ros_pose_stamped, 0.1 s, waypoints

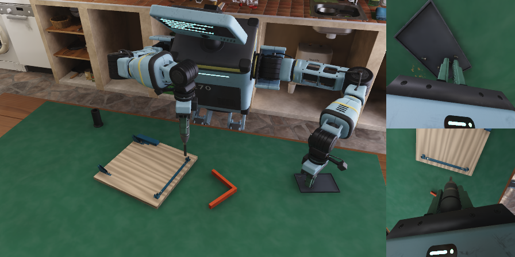R 511 -11 253, 1 -4 -100, -97 -26 0, 35. L 429 460 17, 1 -1 -100, 86 -51 1, 10. Base. Camera 1317 261 889, -76 -23 -60, -27 96 -1
right_pose: {position: {x: 0.5113, y: -0.0112, z: 0.2534}, orientation: {x: 0.793, y: -0.609, z: 0.014, w: 0.011}}
right_gripper: {position: 0.0350}
left_pose: {position: {x: 0.4295, y: 0.4600, z: 0.0167}, orientation: {x: 0.870, y: 0.493, z: 0.000, w: 0.005}}
left_gripper: {position: 0.0101}
base: {forward: 0.0000, left: 0.0000, turn_left: 0.000}

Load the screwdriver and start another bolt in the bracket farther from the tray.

right_pose: {position: {x: 0.5110, y: -0.0112, z: 0.2545}, orientation: {x: 0.793, y: -0.609, z: 0.014, w: 0.011}}
right_gripper: {position: 0.0252}
left_pose: {position: {x: 0.4307, y: 0.4555, z: 0.0177}, orientation: {x: 0.926, y: 0.378, z: 0.002, w: 0.006}}
left_gripper: {position: 0.0000}
base: {forward: 0.0001, left: 0.0004, turn_left: 0.000}
